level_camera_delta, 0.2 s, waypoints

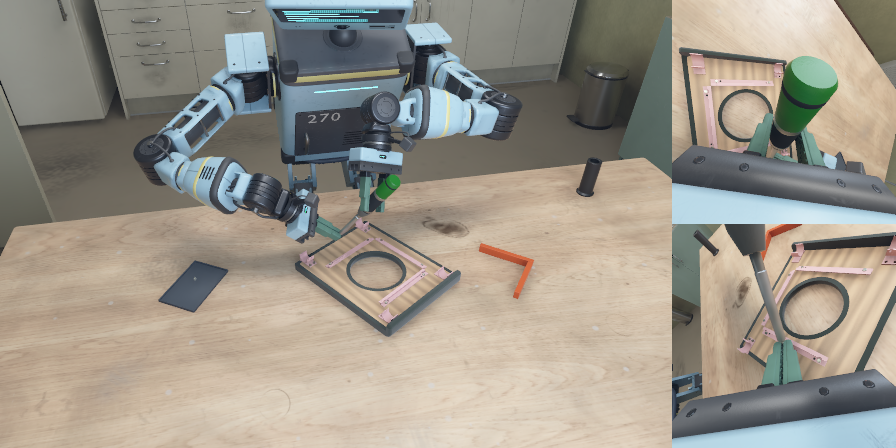R -12 781 997, 75 65 15, -7 30 -95, 2. L 71 669 949, -8 82 -57, -84 -36 -40, 31. Base. Camera 876, -1 60 80, 100 1 0

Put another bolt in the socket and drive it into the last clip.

R501499500500500500499 L499500500491515507469 B500500500
